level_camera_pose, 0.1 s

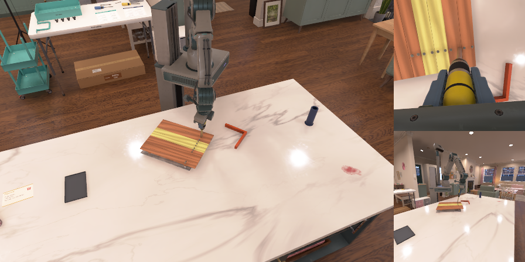R 16 859 922, -4 95 31, 42 -26 87, 32. Base. Camera 1047, -1 70 71, 100 1 0
R504715480496595531542474587032 B500500500

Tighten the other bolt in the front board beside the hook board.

R504715478496593537543468584022
